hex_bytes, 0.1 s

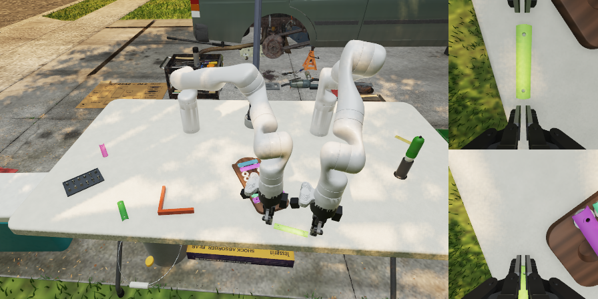R 128 749 558, 4 100 -1, 32 0 95, 6. L 270 749 511, -4 100 1, 32 0 95, 7. Camera 790, -2 62 78, 100 3 0

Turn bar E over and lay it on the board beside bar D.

7FA808831800800800E847FC809834800800800E63
